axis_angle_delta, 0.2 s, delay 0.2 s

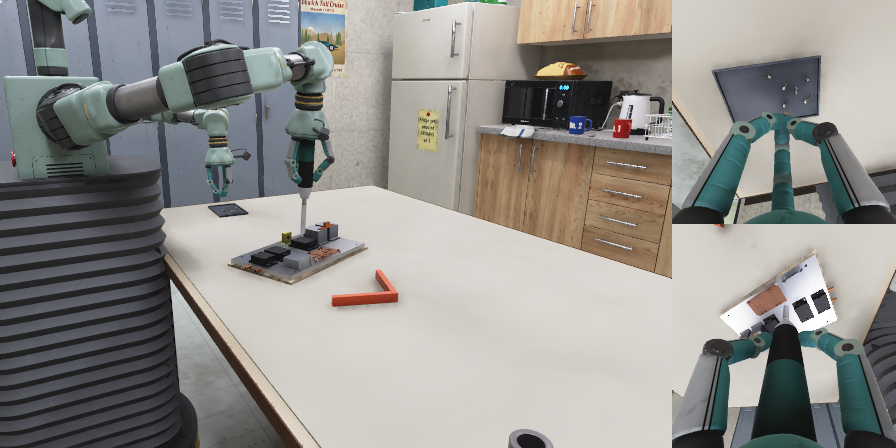R 486 -333 220, 1 15 -99, -81 58 8, 26, tips 0 -22 145, 22 13 146, -13 10 145. L 477 262 67, 1 -10 -100, 37 -93 9, 0, tips 0 3 146, 5 -1 145, -4 -5 147. Base. Camera -10 -1335 421, 48 83 -27, 87 -50 1

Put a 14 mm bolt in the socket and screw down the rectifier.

right position: 0.2 9.8 1.1; rotation: 0.63 0.13 -0.76 17.5; gripper: 1.1; thumb: 0.1 2.8 -1.7; index: -3.6 -2.2 -2.7; middle: 3.2 -1.9 -2.9
left position: 0.4 -8.9 1.5; rotation: -0.36 -0.19 -0.91 33.8; gripper: 4.8; thumb: 0.0 -3.0 -2.3; index: -3.5 1.8 -3.5; middle: 3.6 2.3 -3.8
base: 0.0 0.0 0.0
